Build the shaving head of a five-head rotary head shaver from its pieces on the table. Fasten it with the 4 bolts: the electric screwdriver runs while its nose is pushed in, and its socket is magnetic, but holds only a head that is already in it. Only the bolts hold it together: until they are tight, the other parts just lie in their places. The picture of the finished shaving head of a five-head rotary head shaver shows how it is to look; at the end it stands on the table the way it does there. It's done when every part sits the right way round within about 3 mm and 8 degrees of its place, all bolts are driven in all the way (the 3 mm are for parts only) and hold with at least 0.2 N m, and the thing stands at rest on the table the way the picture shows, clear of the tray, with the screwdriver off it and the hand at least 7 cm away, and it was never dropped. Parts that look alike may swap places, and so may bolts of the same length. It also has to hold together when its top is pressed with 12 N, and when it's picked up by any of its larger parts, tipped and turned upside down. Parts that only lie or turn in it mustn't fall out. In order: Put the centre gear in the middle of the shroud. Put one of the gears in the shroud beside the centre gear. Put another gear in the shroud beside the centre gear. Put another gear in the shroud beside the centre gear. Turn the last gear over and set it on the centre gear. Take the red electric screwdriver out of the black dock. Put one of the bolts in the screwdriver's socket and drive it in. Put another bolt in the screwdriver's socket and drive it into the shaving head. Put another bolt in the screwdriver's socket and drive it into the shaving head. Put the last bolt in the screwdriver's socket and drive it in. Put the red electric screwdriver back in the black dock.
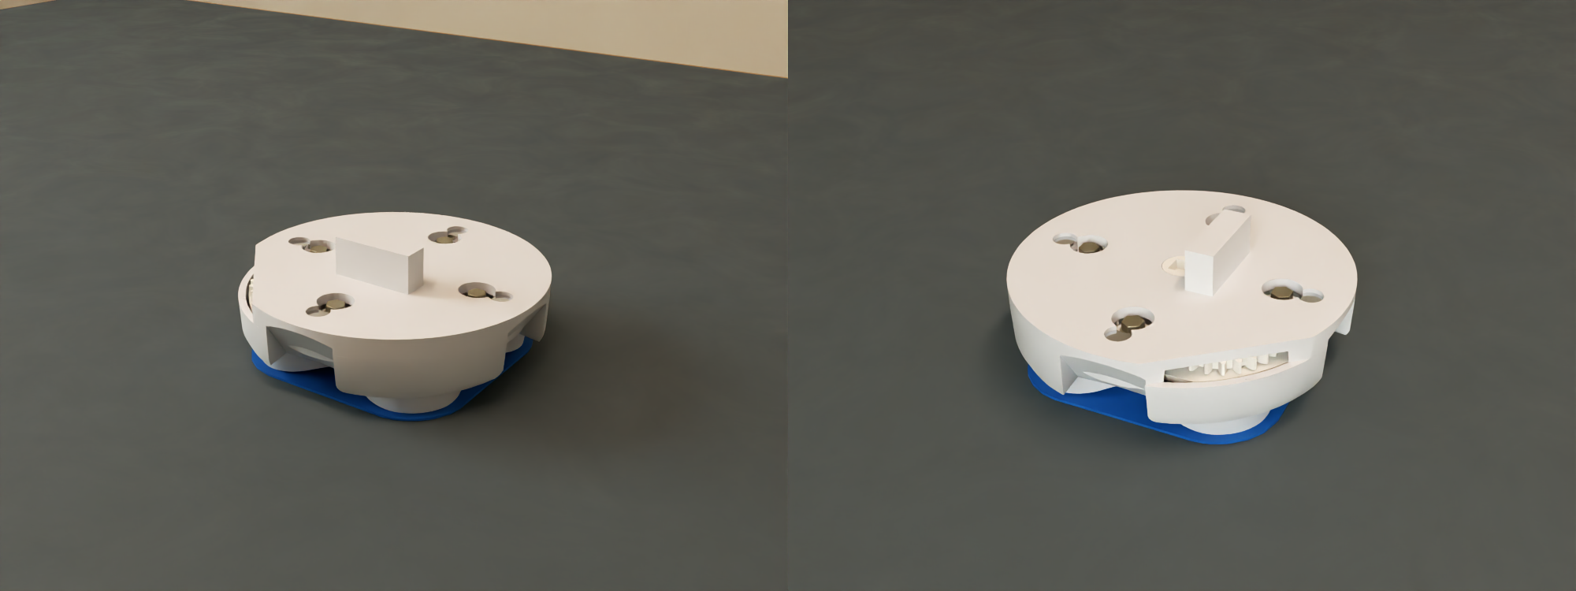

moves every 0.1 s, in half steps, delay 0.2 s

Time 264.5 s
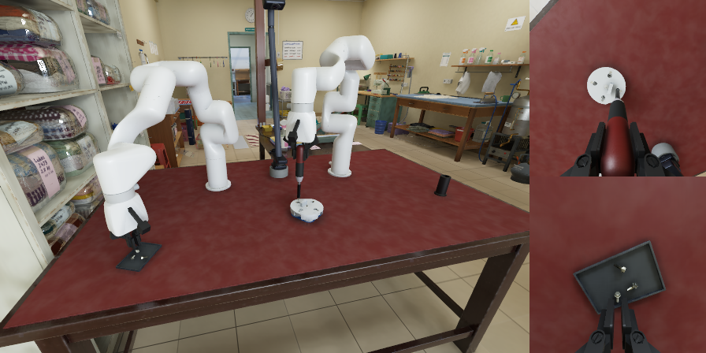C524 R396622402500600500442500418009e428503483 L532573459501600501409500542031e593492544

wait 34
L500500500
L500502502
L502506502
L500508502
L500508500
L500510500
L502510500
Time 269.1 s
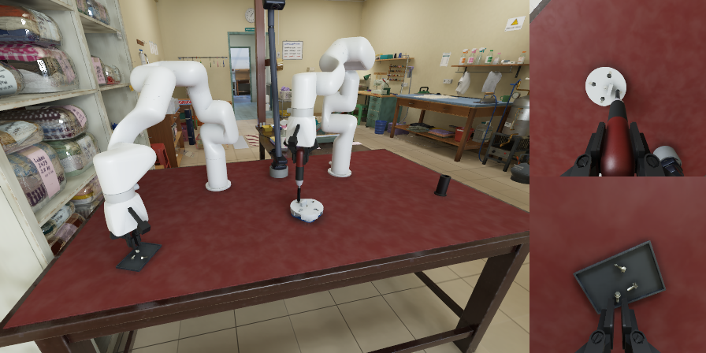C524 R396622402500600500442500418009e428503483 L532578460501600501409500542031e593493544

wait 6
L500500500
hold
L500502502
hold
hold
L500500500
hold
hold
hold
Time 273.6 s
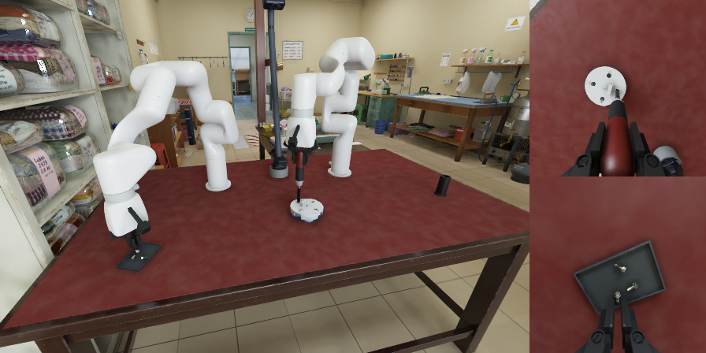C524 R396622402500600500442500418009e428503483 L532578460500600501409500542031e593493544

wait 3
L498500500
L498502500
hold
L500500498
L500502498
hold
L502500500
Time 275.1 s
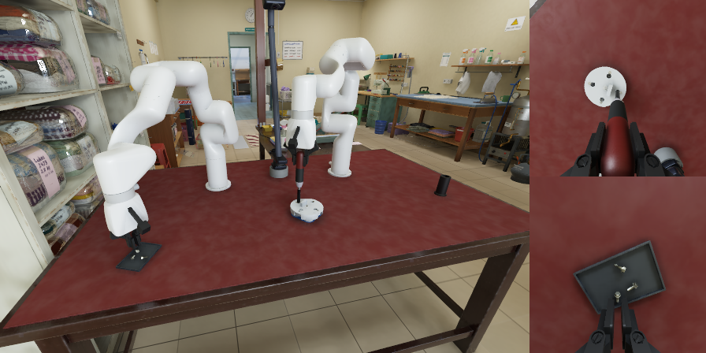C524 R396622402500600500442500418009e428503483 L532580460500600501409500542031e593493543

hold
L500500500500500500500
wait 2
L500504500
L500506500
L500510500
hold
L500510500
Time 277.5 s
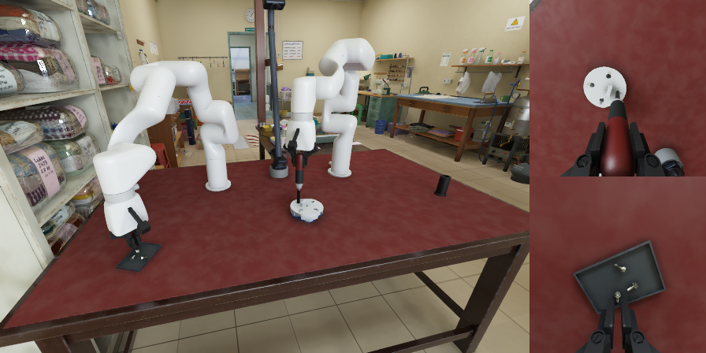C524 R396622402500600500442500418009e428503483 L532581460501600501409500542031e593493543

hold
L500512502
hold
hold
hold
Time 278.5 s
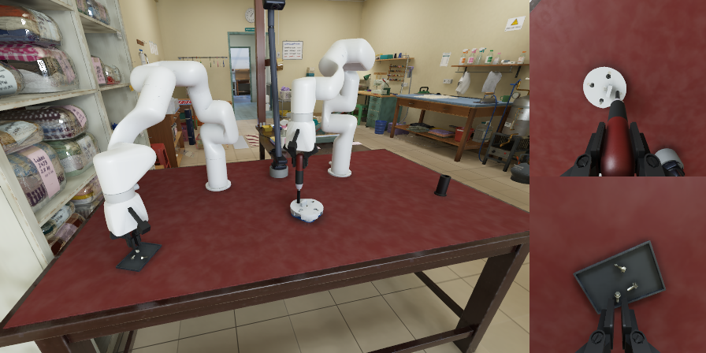C524 R396622402500600500442500418009e428503483 L532581460501600501409500542031e593493542

hold
hold
hold
L500512500
hold
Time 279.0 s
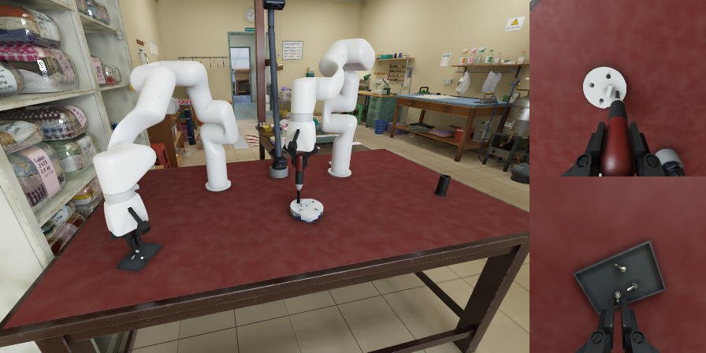C524 R396622402500600500442500418009e428503483 L532582460501600501409500542031e593493543

hold
L502512502
hold
hold
hold
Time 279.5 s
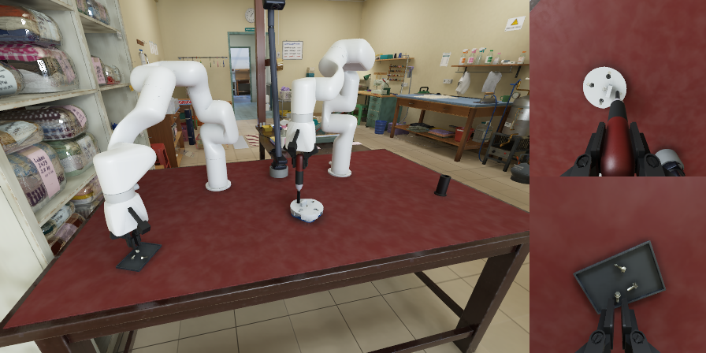C524 R396622402500600500442500418009e428503483 L532582460500600501409500542030e593493543

hold
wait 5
L502508500
L502506500500498500500
L502500502500496500500
L502498502500496500500
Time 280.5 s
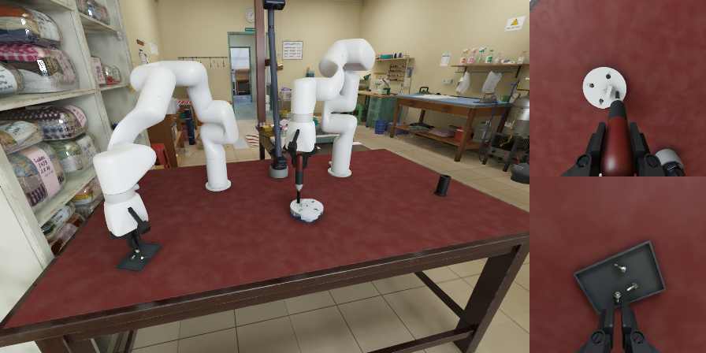C524 R396622402500600500442500418009e428503483 L532582460500600501409500542030e593493543

L502496502
L500496500
L500492500
L500488498
L500484500
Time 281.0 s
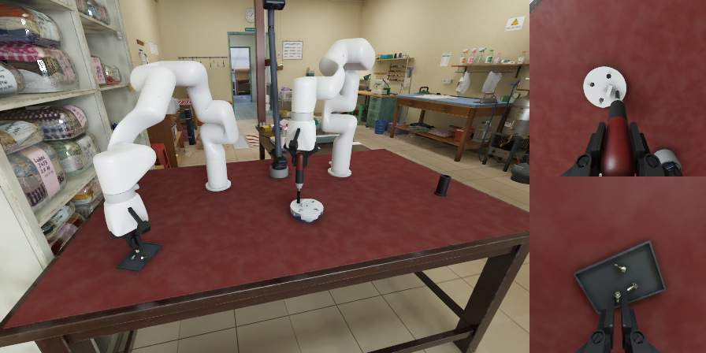C524 R396622402500600500442500418009e428503483 L532581460500600501408500540030e593493543

L500484500
L500490500
L498490500
L500494500
hold
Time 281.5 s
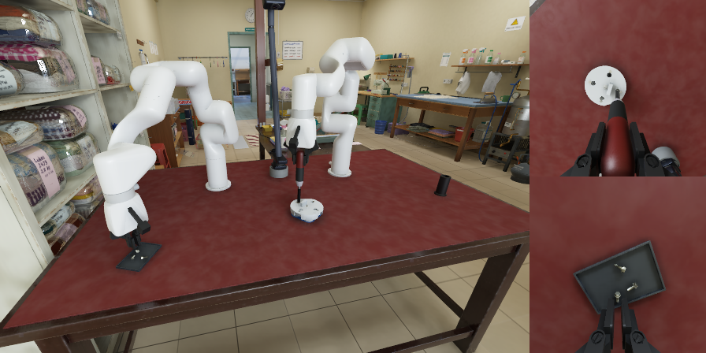C524 R396622402500600500442500418009e428503483 L532578460500600501408500540030e593493544

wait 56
R500500500500500500503
R500500500500500500503
R500502500500500500503
R500504500500500500495
R500508502500502500500
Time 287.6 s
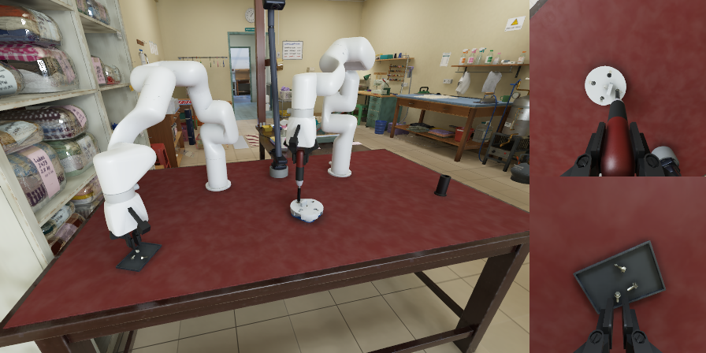C524 R396623402500600500442500418012e428503483 L532578460500600501408500540030e593493544

R500510502
R500512502
R500510500
R500506500500502500500
R500506500
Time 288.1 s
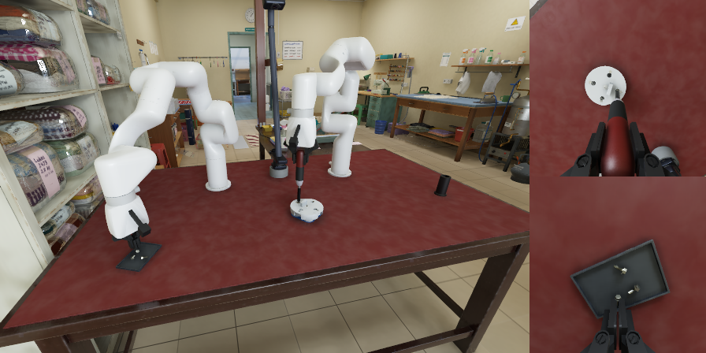C524 R396625402500600500441500419002e427504482 L532578460500600501408500540030e593493544

R500506498
R500506498
hold
hold
R500502502
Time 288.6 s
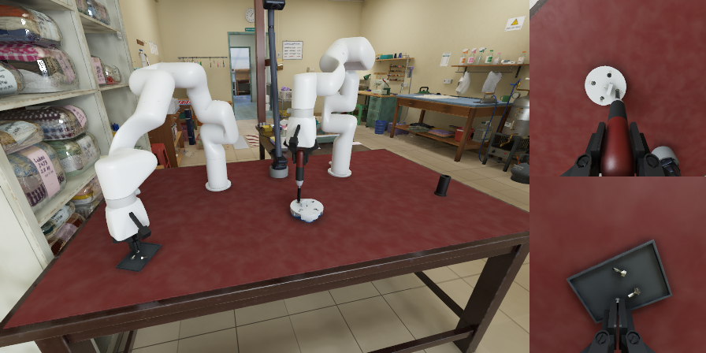C524 R396626402500600500441500419002e427504481 L532578460500600501408500540030e593493544

hold
hold
hold
hold
R502502500
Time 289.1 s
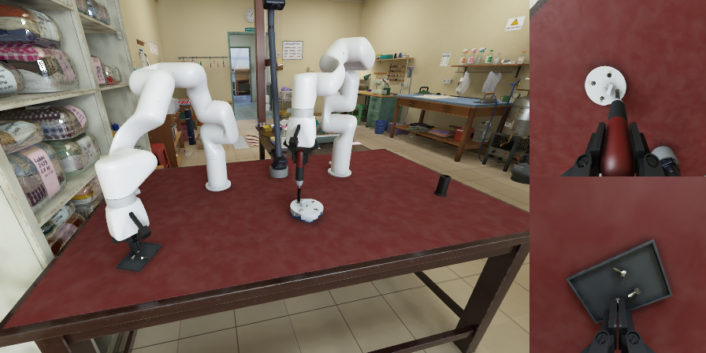C524 R396626402500600500441500419001e427504481 L532578460500600501408500540030e593493544

R504502499
R511504498
R515504497
R519502497
R517502497
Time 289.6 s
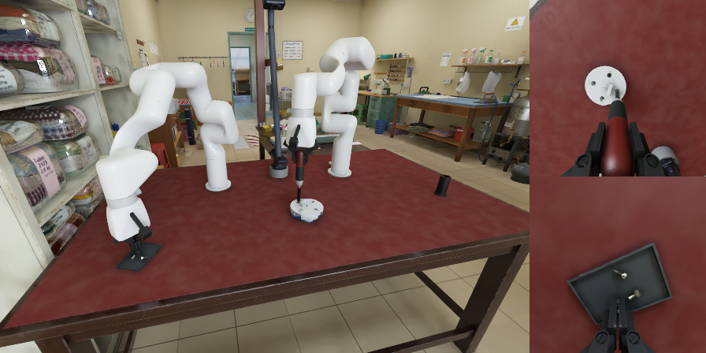C524 R398626401500600500441500419002e428504481 L532578460500600501408500540030e593493544

R513502496
R509502497
hold
hold
hold
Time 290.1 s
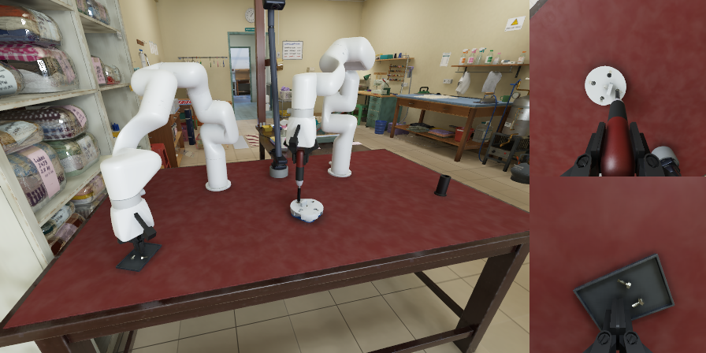C524 R400626400500600500441500419000e428504481 L532578460500600501408500540030e593493544

hold
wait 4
L500496500
hold
R500496500502500502500 L498488498
R498490502503500505500 L495478495
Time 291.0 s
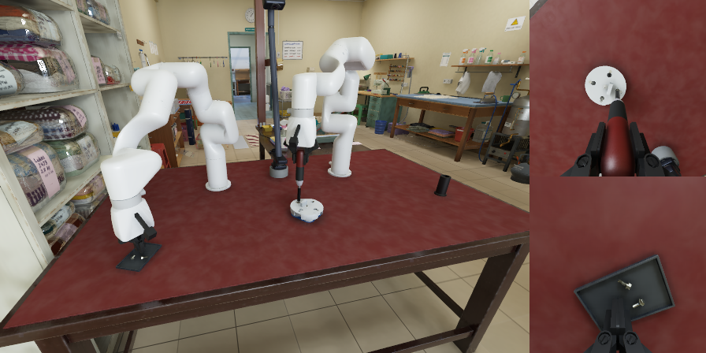C524 R400626400500600500441500419000e428504481 L532578460500600501408500540030e593493544

R494480501508500512500 L489470482
R489472504515500519507 L481466468
R491474506516498521500 L470466450
R486484508516500521500 L459468434498502500500
R489498504513500517500 L456474429500504500500
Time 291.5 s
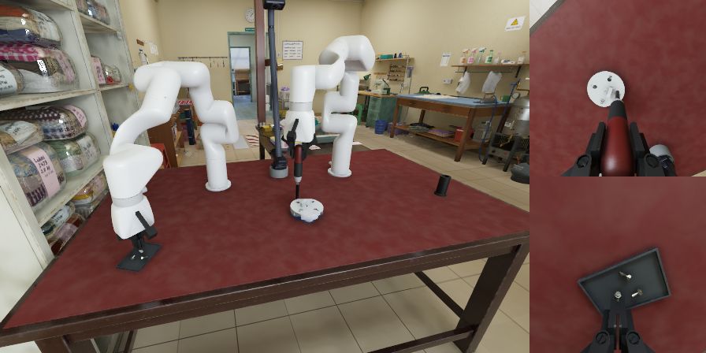C524 R399622402488599509441500419005e432504481 L528570453500600501408500540030e591494538

R498506500506500511500 L458474427
R496508501 L465476435
R498504500502500500500 L472482452
L481486468498502500500
L491492484
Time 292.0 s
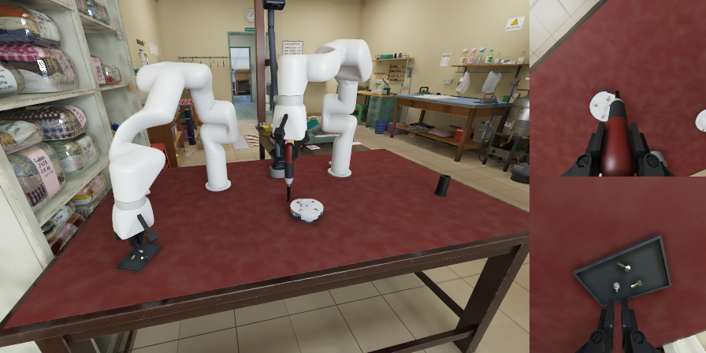C524 R397622402479597515441500419009e434505478 L518564435500600502409500542030e582503520

hold
L498498500
hold
hold
hold
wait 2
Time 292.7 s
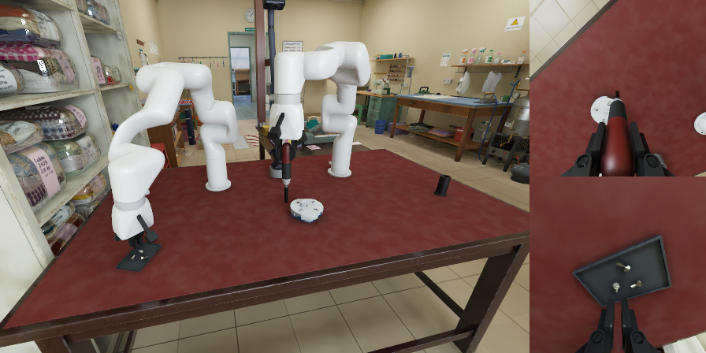C524 R397622402479597515441500419009e434505478 L517564433501600501409500543030e580505518

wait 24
R500502500
R500504502
R499508504
R499510504
R497510504
R498510502500498502500
R498510502
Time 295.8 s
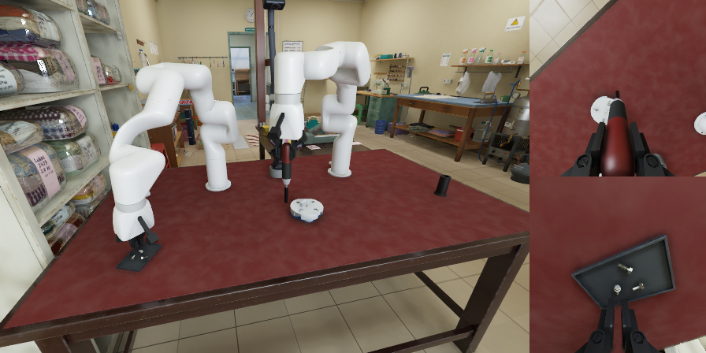C524 R397624403480597516441500419009e433506478 L517564433501600501409500542030e580505518

R502510500
R500510500
R500510500
hold
R500502500
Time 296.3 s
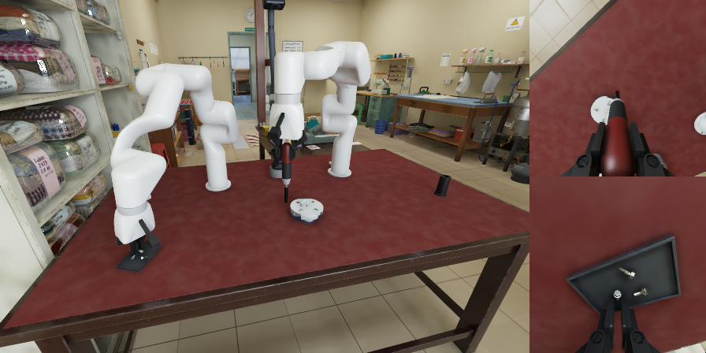C524 R397627403479596515442500419009e433507476 L517564433501600501409500542030e580505518

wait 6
R500502500
R500504500
R500504500500500498491
R500504500
R500504500500500500500
hold
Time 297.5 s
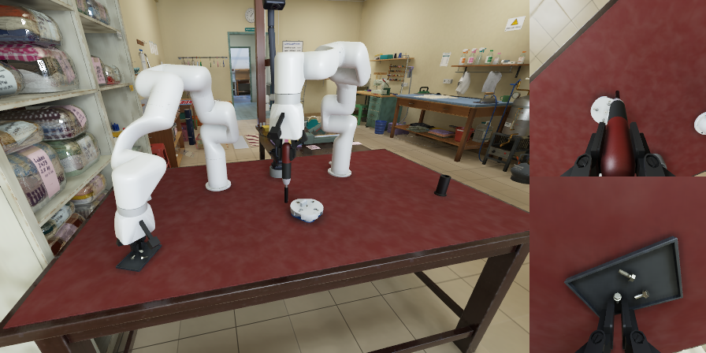C524 R397628403479597515441500419009e433507476 L517564433501600501409500542030e580505518

R502498500
R502500500
R500506500
R498508502
hold
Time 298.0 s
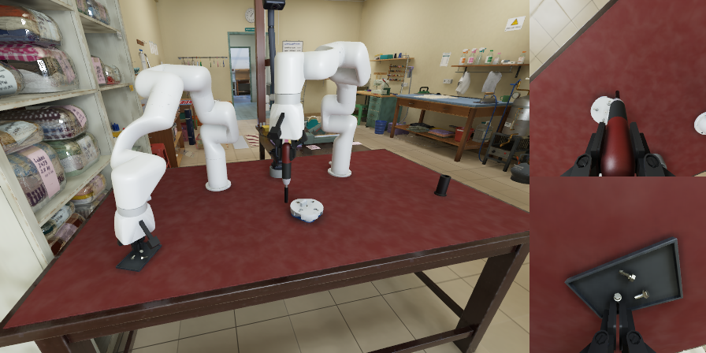C524 R397628403479597515442500419003e433507476 L517564433501600501409500542030e580505518

hold
R500508502
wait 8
R500506502
R500500502
R502490502500500498500
R511476504501498492500
R523460506503496482500
R543456512506494469500
